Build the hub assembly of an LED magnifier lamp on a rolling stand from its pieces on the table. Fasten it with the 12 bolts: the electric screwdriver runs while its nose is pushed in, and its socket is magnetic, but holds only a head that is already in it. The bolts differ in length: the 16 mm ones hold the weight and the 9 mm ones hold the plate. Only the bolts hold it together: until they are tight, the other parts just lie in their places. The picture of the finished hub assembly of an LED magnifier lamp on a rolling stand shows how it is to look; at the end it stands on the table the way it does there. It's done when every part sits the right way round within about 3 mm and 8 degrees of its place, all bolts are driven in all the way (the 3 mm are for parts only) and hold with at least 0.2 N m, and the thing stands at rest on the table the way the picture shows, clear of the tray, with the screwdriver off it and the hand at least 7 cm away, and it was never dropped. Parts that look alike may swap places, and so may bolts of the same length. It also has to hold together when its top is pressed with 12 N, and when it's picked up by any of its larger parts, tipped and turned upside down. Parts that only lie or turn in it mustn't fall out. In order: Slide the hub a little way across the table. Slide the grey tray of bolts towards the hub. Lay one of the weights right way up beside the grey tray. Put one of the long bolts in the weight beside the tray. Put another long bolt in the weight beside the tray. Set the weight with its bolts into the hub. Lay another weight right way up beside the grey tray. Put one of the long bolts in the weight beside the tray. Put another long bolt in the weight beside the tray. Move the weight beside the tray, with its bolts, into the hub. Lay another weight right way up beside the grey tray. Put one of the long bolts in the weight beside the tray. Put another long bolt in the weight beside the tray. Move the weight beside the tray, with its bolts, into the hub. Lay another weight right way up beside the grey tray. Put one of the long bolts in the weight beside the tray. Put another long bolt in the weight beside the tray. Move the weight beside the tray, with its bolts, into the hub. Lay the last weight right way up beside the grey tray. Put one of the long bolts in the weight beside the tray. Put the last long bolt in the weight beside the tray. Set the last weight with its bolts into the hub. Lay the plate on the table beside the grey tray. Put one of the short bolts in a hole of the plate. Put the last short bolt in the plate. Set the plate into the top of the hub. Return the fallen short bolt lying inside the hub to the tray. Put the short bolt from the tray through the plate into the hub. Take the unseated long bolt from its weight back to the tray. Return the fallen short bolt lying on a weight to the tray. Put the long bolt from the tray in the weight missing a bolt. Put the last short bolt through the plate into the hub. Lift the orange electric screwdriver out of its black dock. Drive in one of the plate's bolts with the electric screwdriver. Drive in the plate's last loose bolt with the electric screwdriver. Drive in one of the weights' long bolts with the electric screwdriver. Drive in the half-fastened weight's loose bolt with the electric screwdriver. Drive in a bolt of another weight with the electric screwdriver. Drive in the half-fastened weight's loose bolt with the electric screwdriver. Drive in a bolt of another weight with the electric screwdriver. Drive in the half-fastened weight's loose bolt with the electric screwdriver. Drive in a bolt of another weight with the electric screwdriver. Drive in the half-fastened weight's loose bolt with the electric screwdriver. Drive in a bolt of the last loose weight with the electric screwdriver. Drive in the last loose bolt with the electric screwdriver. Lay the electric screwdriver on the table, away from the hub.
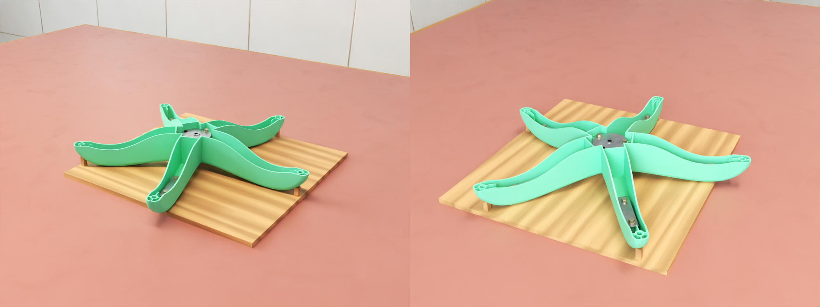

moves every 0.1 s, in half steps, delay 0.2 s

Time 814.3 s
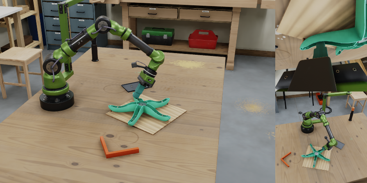C526 R495697632450584481524492403000e459606643

hold
hold
hold
hold
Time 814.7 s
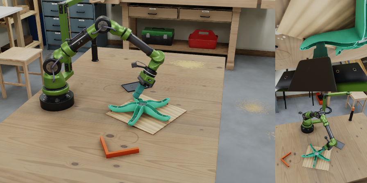C526 R495697632450584481524492403000e459606643

hold
hold
hold
hold
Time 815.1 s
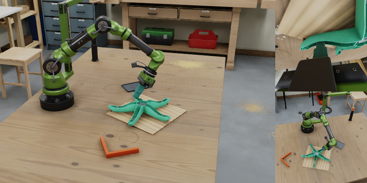C526 R495697632450584481524492403000e459606643

hold
hold
hold
hold
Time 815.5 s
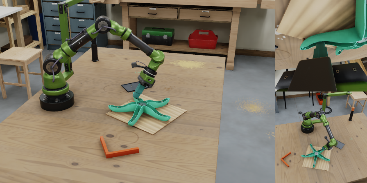C526 R495697632450584481524492403000e459606643

hold
hold
hold
hold
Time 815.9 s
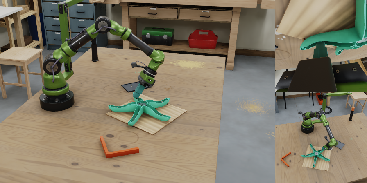C526 R495697632450584481524492403000e459606643

hold
hold
hold
hold
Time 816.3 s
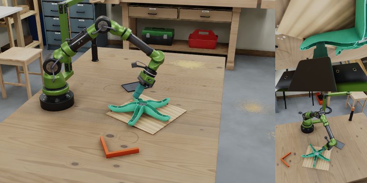C526 R495697632450584481524492403000e459606643

hold
hold
hold
hold
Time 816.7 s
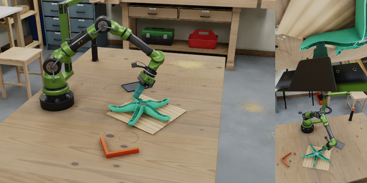C526 R495697632450584481524492403000e459606643

hold
hold
hold
hold
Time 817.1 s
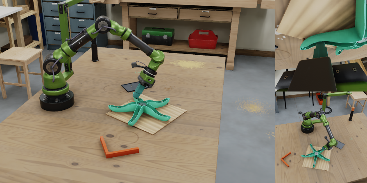C526 R495697632450584481524492403000e459606643

hold
hold
hold
hold
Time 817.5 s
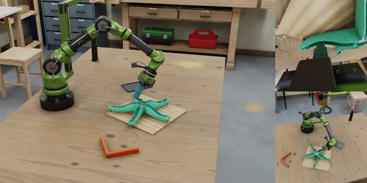C526 R495697632450584481524492403000e459606643

hold
hold
hold
hold
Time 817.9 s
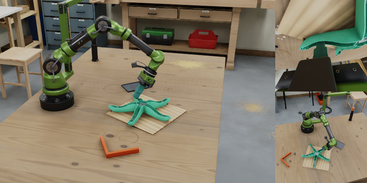C526 R495697632450584481524492403000e459606643

hold
hold
hold
hold
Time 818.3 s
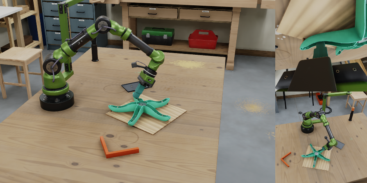C526 R495697632450584481524492403000e459606643

hold
hold
hold
hold
hold
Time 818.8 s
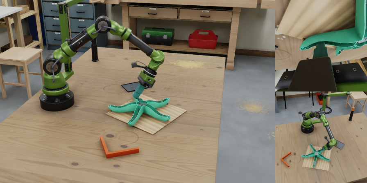C526 R495697632450584481524492403000e459606643

hold
hold
hold
hold
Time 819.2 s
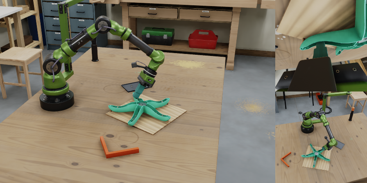C526 R495697632450584481524492403000e459606643

hold
hold
hold
hold
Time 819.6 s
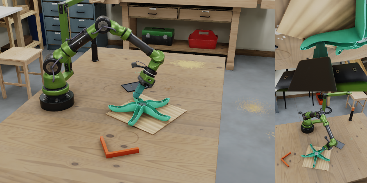C526 R495697632450584481524492403000e459606643

hold
hold
hold
hold
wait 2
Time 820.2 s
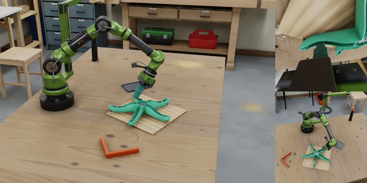C526 R495697632450584481524492403000e459606643

hold
hold
hold
hold
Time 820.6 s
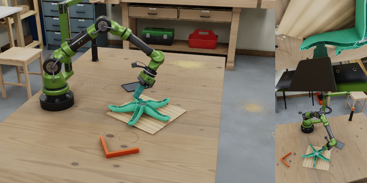C526 R495697632450584481524492403000e459606643

hold
hold
hold
hold
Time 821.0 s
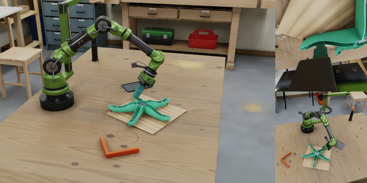C526 R495697632450584481524492403000e459606643

hold
hold
hold
hold
hold
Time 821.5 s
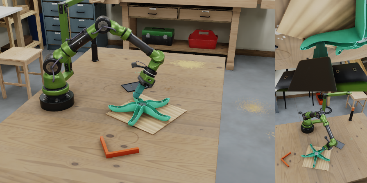C526 R495697632450584481524492403000e459606643

hold
hold
hold
hold
hold
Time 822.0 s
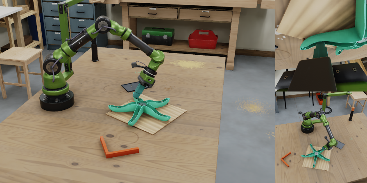C526 R495697632450584481524492403000e459606643

hold
hold
hold
hold
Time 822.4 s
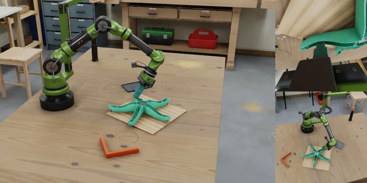C526 R495697632450584481524492403000e459606643

R500498500
R500496500
R500494500
R500492500500498500536
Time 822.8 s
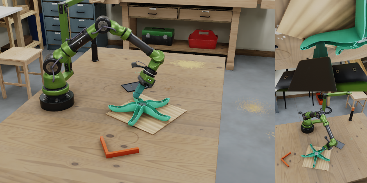C526 R495697632450584481524492403000e458606643

R500490500499500504500
R500486500499500509500
R498484499498500511500
R498484499497502512500
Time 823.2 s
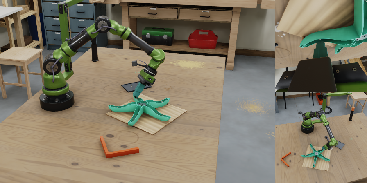C526 R495694632447583480525493403001e459606643

R500486500497502512500
R499488502498500511500
R499492502498500506500
R500496500499500504500
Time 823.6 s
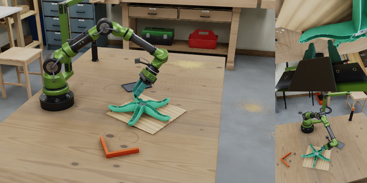C526 R495691632440578479525493403036e461609644

hold
hold
hold
hold
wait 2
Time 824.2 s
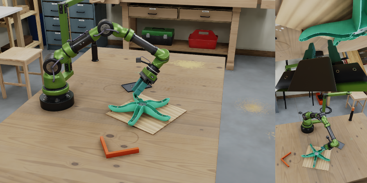C526 R495690632439576479525493403036e461610644

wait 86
R500502500501500498474
R500508500501500496500
R500512500503500492500
R500514500505500489500
R503514499505500489500
R501514498505498489500
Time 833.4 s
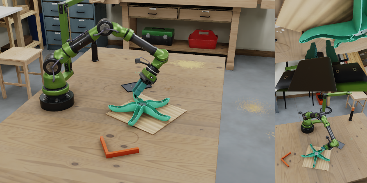C526 R495692632442578480525493403020e460609643

R500512500506498492500
R500508500502500497500
R500508500
R500508500
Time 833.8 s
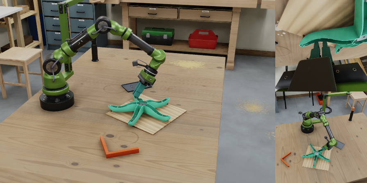C526 R495695632448584482525495403010e459606642

R500506500
R500504500
R500504500
R500504500
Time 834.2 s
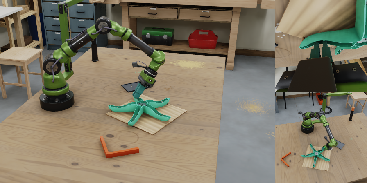C526 R495697632448584482525495403010e459607642

R500504500
hold
R500504500
hold
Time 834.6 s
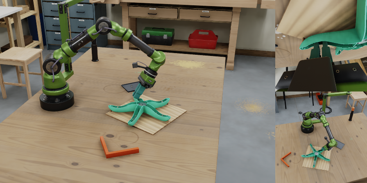C526 R495697632448584482525495403010e459607642

hold
hold
hold
hold
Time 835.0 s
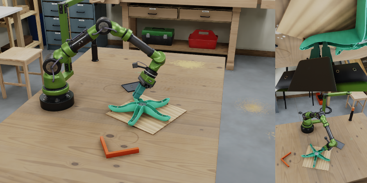C526 R495697632448583482525495403010e459607642

hold
Re501500488
hold
hold
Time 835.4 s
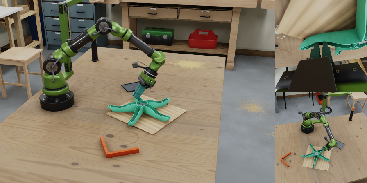C526 R495697632448583482525495403010e459607642

hold
hold
hold
hold
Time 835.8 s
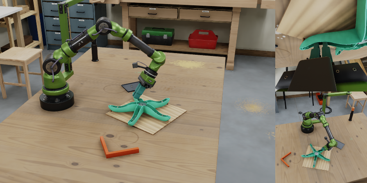C526 R495697632448583482525495403010e460607641

hold
hold
hold
hold
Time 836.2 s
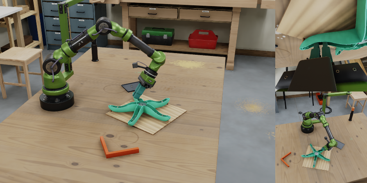C526 R495697632448584482525495403010e460607641

hold
hold
hold
hold
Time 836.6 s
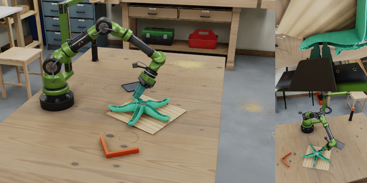C526 R495697632448584482525495403010e460607641

hold
hold
hold
hold
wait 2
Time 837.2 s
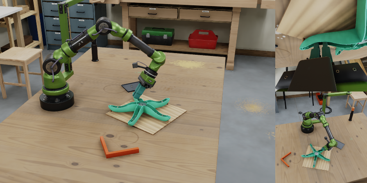C526 R495697632448584482525495403010e460607641

hold
hold
hold
hold
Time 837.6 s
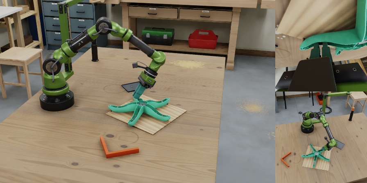C526 R495697632448584482525495403010e460607641

hold
hold
hold
hold
hold
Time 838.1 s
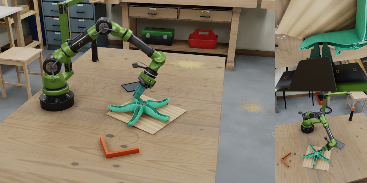C526 R495697632448584482525495403010e460607641

hold
hold
hold
hold
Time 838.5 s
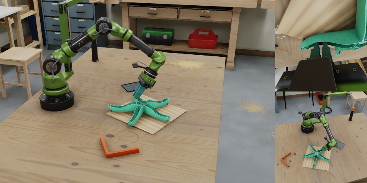C526 R495697632448584482525495403010e460607641

hold
hold
hold
hold
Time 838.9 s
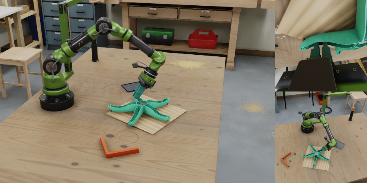C526 R495697632448584482525495403010e460607641

hold
hold
hold
R500502500500500500497
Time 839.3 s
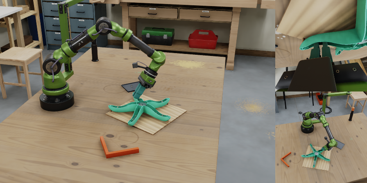C526 R495697632448584482525495403010e460607641

R500502500500500500509
hold
hold
R499502502501500498497
